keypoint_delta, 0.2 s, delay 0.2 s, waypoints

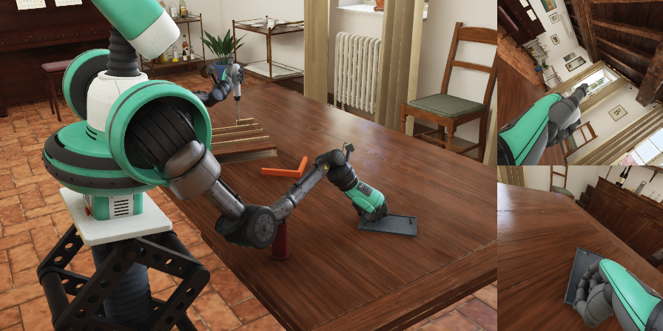R 309 709 1166, 10 97 23, 88 2 -48, 0, tips 18 41 105, 19 54 106, 7 45 63, -10 43 56, -22 42 51. L -19 432 1881, 91 -24 34, 37 11 -92, 0, tips 69 -94 79, 21 -34 76, 5 -28 65, -11 -27 62, -27 -31 68. Base. Camera 706, -2 41 91, 100 4 0

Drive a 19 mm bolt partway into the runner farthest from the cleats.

R499488501495500501503501496t502514492i503486491m500500500r500499501l501500501 L501485501500499498500500498t495498502i500500494m500498494r500499495l500499496 B500500500
